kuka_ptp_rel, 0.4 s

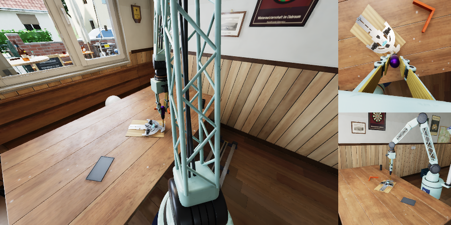R joints 44 19 121 0 39 -21, 455 -413 964, 0 0 -100, -40 -92 0, 34. Torso joints 12. Base. Head -56 37. Camera 29 138 1456, 45 -67 -60, -83 -56 0

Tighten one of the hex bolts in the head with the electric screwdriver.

PTP_REL {A1 0.00, A2 0.48, A3 0.32, A4 0.00, A5 -0.80, A6 0.00}
GRIP(0.0)
